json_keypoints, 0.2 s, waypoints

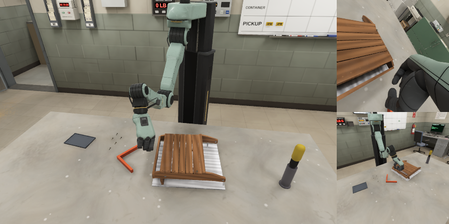R 663 259 122, 9 -16 -98, 47 88 -10, 3, tips 22 40 129, 24 73 131, 8 52 90, -13 48 80. Base. Camera 1147 823 768, -64 -56 -53, -65 76 -1
{"arm": {"points": [652.2, 278.1, 240.0, 657.1, 249.0, 123.1, 668.2, 269.4, 120.8], "thumb": [22.3, 39.9, 128.6], "index": [23.8, 72.6, 130.9], "middle": [7.7, 52.0, 89.7], "ring": [-13.3, 48.2, 79.7]}, "base": [0.0, 0.0, 0.000]}

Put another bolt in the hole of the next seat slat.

{"arm": {"points": [660.0, 223.8, 240.3, 670.0, 197.5, 123.1, 680.0, 218.7, 121.5], "thumb": [22.5, 39.3, 128.5], "index": [23.9, 72.3, 130.9], "middle": [7.5, 52.2, 89.1], "ring": [-13.3, 48.4, 79.4]}}
